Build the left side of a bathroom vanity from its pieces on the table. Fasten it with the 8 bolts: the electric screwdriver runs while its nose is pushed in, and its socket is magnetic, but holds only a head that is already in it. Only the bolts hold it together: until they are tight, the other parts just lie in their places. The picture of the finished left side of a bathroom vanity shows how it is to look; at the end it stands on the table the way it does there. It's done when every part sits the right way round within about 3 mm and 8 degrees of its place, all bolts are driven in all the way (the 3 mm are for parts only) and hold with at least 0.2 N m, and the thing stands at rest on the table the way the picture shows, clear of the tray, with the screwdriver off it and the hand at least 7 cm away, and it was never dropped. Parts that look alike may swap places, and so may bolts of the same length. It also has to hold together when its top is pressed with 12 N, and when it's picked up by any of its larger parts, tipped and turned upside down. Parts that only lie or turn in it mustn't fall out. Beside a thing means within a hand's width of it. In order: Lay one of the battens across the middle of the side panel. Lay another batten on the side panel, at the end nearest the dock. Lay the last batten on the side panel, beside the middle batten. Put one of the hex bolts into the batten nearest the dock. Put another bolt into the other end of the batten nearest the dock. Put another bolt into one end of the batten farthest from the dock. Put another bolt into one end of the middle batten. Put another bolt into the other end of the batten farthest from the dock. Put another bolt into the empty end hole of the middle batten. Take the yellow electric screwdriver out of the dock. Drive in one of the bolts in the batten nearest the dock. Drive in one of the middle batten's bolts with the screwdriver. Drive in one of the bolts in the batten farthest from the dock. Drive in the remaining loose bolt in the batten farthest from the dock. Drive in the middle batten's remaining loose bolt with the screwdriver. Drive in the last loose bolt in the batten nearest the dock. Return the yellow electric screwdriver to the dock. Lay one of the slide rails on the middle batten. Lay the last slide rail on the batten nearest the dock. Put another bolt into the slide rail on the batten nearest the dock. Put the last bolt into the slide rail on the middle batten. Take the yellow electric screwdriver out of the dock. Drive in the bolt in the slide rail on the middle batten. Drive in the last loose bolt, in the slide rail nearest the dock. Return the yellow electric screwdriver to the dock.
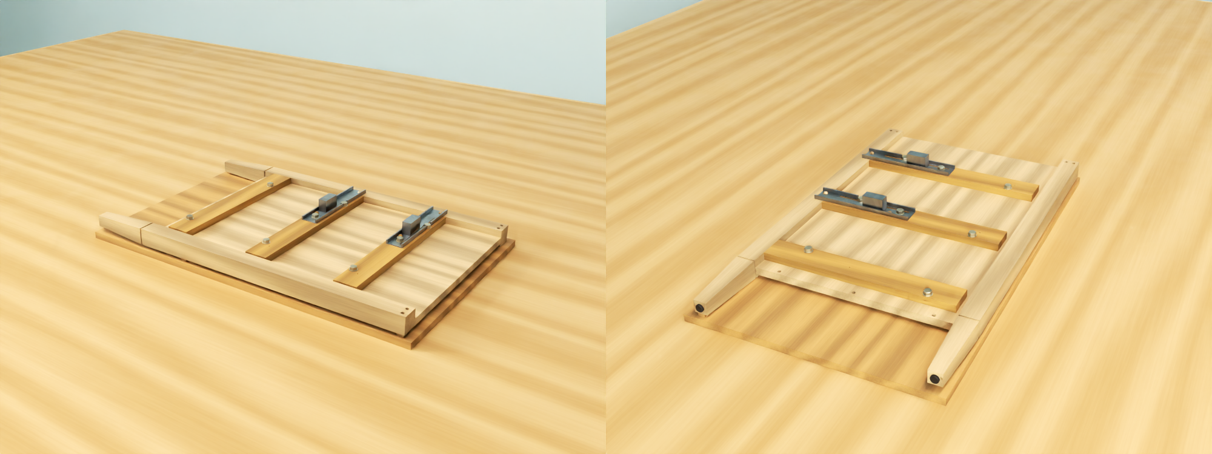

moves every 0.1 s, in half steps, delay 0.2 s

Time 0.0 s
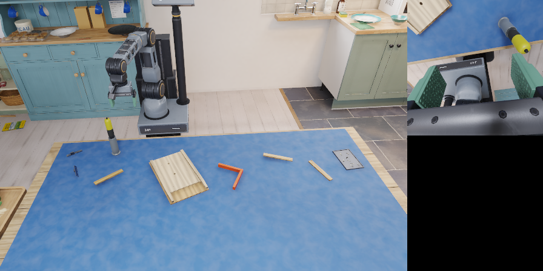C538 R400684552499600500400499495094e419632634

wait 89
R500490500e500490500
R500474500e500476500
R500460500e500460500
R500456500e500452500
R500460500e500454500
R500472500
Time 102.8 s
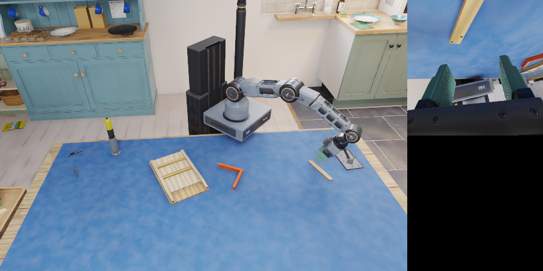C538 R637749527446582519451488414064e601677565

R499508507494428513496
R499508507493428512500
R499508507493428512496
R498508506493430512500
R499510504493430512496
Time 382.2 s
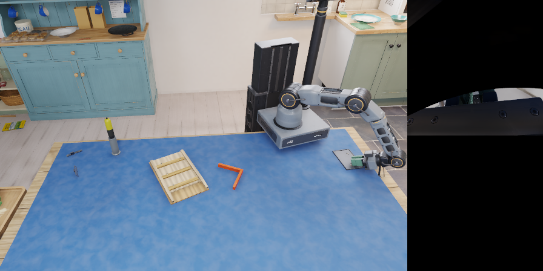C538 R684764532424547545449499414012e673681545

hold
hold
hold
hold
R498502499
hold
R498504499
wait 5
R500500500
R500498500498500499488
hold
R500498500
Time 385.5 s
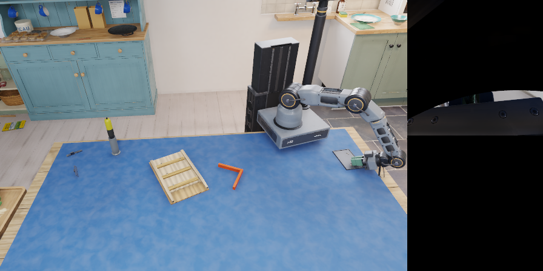C538 R684764532424547544449499414006e673681545

R487462497499504502500
R472454496495508503500
R449454493491516508500
R430456488489522511500
R416462484486528514500
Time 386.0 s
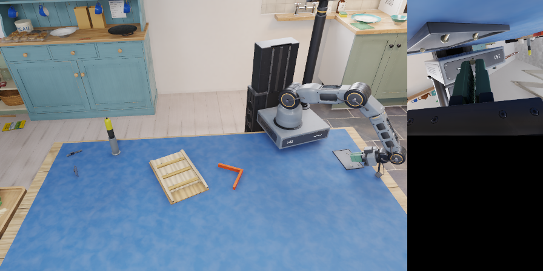C538 R680756531425547546446496416006e670674545

R413468485485532516500
R411472483486534517500
R410476482486536517500
R407480482485538516500
R407484482485538516500
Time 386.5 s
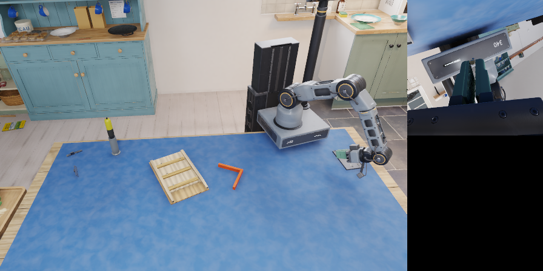C538 R657747528434545560427478436006e657661539

R405486481485540516500
R404488483482542516500
R405490481480544515500
R406490480482544516500
R406492477482544516500
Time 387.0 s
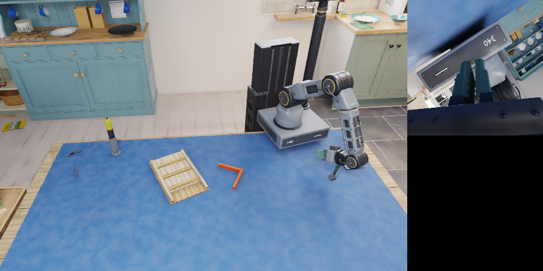C538 R632743524453547575413459471006e638652533

R405494478481546518500
R402494482479546517500
R404492483478546518500
R404494483480546519500
R404498483480544519500
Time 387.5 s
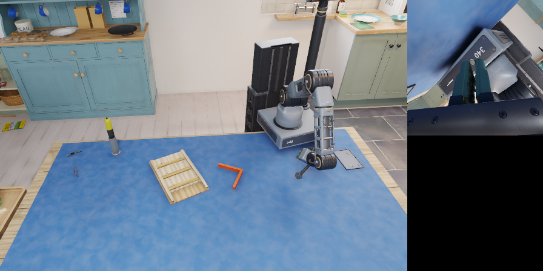C538 R609741519476554581417446512006e616648531

R404500483478544521500
R406494484479544524500
R405494481480542525500
R402496482480542525500
R401500483480542525500
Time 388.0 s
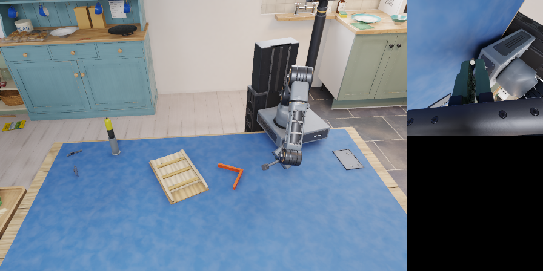C538 R581740515499569573446439557006e598645535

R400500485480540525500
R401502483480538525500
R401502480482538526500
R398504481483538528500
R397504482483536528500
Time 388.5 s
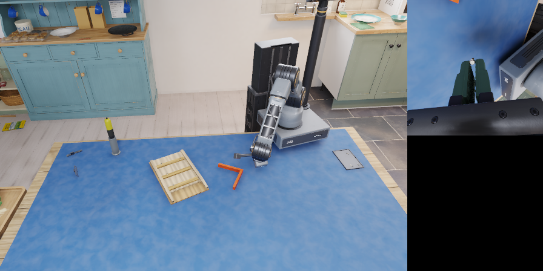C538 R555740511507581558486443581006e584646539

R398506481480536528500
R401508477480536528500
R399508476483534528500
R401508477483534528500
R401512480482534526500
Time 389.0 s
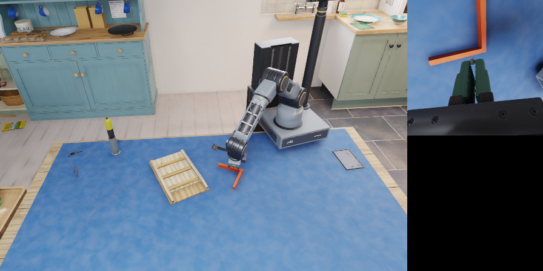C538 R531741507504590544525457587006e573651541

R404514483482532526500
R407516482482530526500
R410516482483528525500
R420516482485524522500
R432518482486520517500
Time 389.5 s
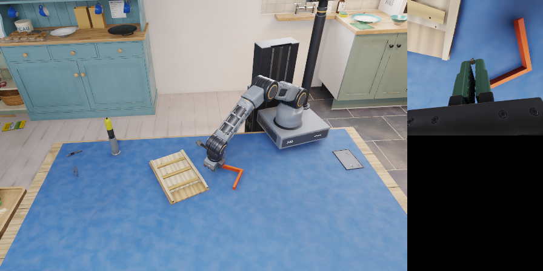C538 R502744503492596528561482577006e562661542

R447518483489516514500
R457520487491512511500
R472522490494508508500
R485524496
R496518499
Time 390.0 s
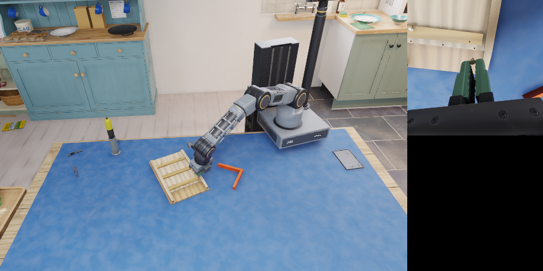C538 R487748500483596521573498568006e555673541

hold
hold
hold
R501500498
hold
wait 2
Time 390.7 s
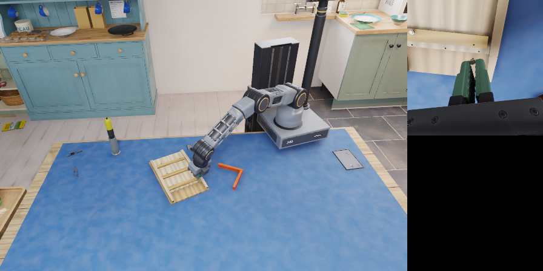C538 R485752499482596520574500567006e554676541

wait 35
R500502500
R498514503
R495528506
R494538508500502500500
R492538507
R495530503
R496520502
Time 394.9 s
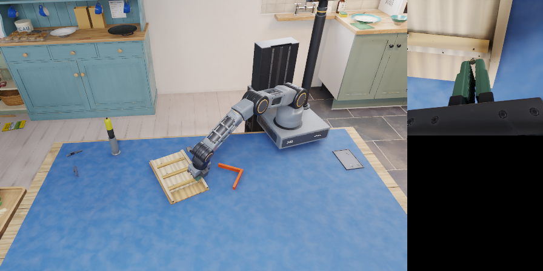C538 R484757500482596520575500566006e553679541

R500510500
R500504500
hold
hold
hold
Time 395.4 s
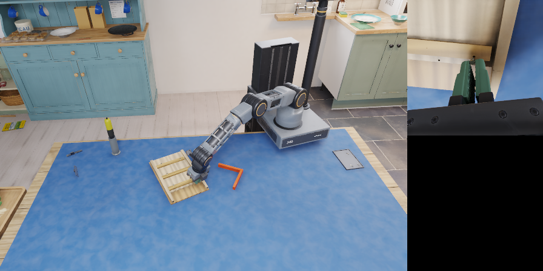C538 R484762501482596520575500566006e552682541

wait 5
R502502501
R503504502
R500506503
R499506502
hold
R502506501
hold
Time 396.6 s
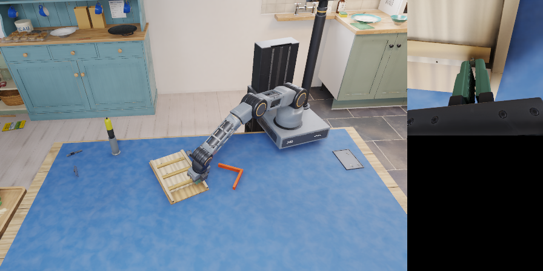C538 R484763501482596520575500566006e552682541

R502506501500500500500
hold
hold
hold
R500504500
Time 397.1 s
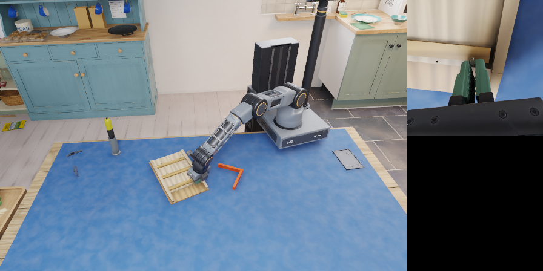C538 R484763501481596520575500566006e552682541

R500500500
R500496500
R500494500
hold
hold
R498500499
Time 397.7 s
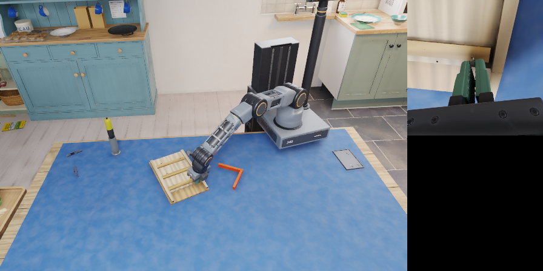C538 R484762501482596520575500566006e552682541

hold
hold
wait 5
R500502500
R500506500
R498506499
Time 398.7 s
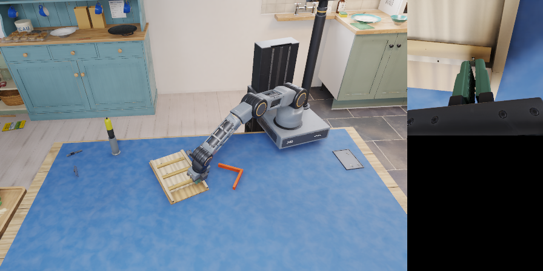C538 R484762501482596520575500566006e552682541

R497506500
hold
hold
hold
hold
